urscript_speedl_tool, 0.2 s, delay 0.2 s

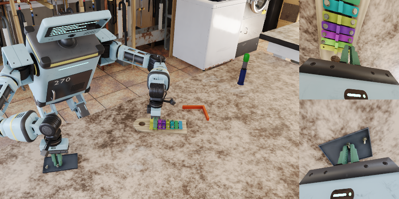R -384 899 903, 0 100 0, -99 0 -11, 10. L 53 873 1166, 0 100 0, -5 0 -100, 7. Base. Camera 915, 1 53 85, 100 -3 0

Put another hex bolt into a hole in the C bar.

speedl(in_tool([0.000, 0.000, 0.000, 0.00, 0.00, 0.00]), a=5) # right
rq_move(255) # right
speedl(in_tool([-0.006, -0.002, 0.003, 0.00, 0.00, 0.00]), a=5) # left
rq_move(255) # left
set_base([0.000, 0.000, 0.00])
